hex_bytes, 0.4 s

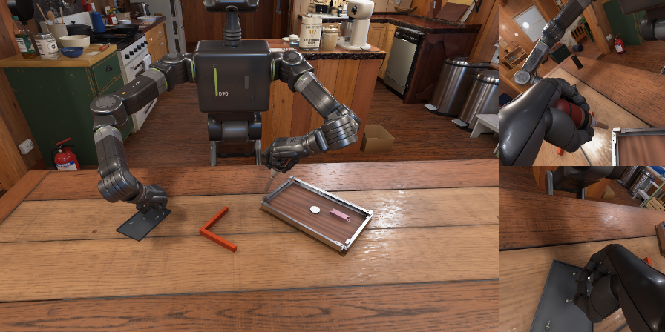R -314 630 712, -18 97 14, 62 0 78, 0, tips 18 40 106, 19 52 108, 6 44 63, -10 42 57, -21 41 52. L 84 465 718, -22 95 23, 91 28 -29, 26, tips 15 -25 124, 24 -64 125, 7 -67 125, -11 -44 56, -22 -42 51. Base. Camera 658, 0 54 84, 100 0 0

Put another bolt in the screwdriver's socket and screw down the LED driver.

80D8097D87F2801837FFF8008008008008008008008008007FF80D7F47FB80F7F1800800800800800800E49800800800800800800800800800800800800800800800800800800
